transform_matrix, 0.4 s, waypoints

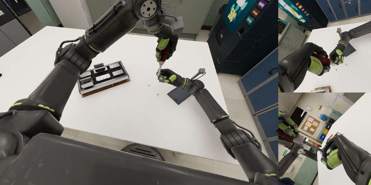R 475 -1 152, -56 80 19, 82 57 0, 0, tips 19 41 106, 19 54 107, 6 45 63, -10 43 56, -22 42 51. L 480 -10 275, -2 3 -100, -72 69 4, 26, tips 14 -23 124, 23 -63 125, 6 -65 125, -10 -42 57, -22 -41 51. Base. Head 12 56. Camera 94 14 556, 55 12 -83, 21 -98 0
right matrix: 0.107 0.820 -0.562 0.475 -0.159 0.572 0.805 -0.001 0.982 0.003 0.191 0.152; gripper: 0.000; thumb: 0.019 0.041 0.106; index: 0.019 0.054 0.107; middle: 0.006 0.045 0.063; ring: -0.010 0.043 0.056; little: -0.022 0.042 0.051
left matrix: -0.693 -0.720 -0.017 0.480 -0.720 0.693 0.033 -0.010 -0.012 0.035 -0.999 0.275; gripper: 0.026; thumb: 0.014 -0.023 0.124; index: 0.023 -0.063 0.125; middle: 0.006 -0.065 0.125; ring: -0.010 -0.042 0.057; little: -0.022 -0.041 0.051
base: 0.000 0.000 0.000
head: 0.207 0.971

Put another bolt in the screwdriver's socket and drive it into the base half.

right matrix: 0.107 0.820 -0.562 0.474 -0.146 0.573 0.807 0.001 0.983 -0.004 0.181 0.154; thumb: 0.019 0.044 0.104; index: 0.019 0.051 0.105; ring: -0.010 0.043 0.057; little: -0.021 0.040 0.053
left matrix: -0.694 -0.719 -0.015 0.479 -0.719 0.694 0.033 -0.009 -0.013 0.033 -0.999 0.277; gripper: 0.012; thumb: 0.015 -0.037 0.121; index: 0.023 -0.055 0.122; middle: 0.006 -0.058 0.122; ring: -0.010 -0.042 0.056; little: -0.021 -0.041 0.051
base: 0.000 -0.001 0.000
head: 0.216 0.969
